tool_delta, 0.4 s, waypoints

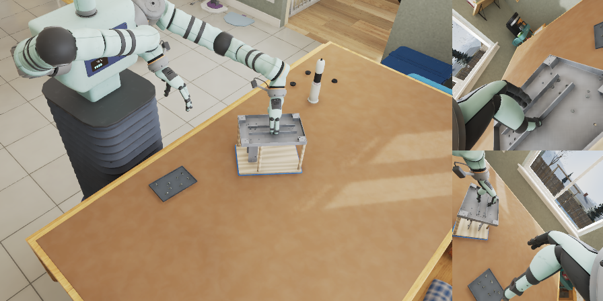R -144 794 984, 0 100 0, 78 0 -63, 81, tips 13 -10 103, 18 89 104, 3 89 105. L 173 972 1050, 0 100 -1, -4 1 100, 26, tips 13 -18 104, 17 -57 105, 3 -58 106. Base. Camera 1892, 1 72 69, 100 -1 0

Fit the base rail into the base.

R500500500500500500500 L499501499500500500504t500502500i500497500m500497500 B500500500
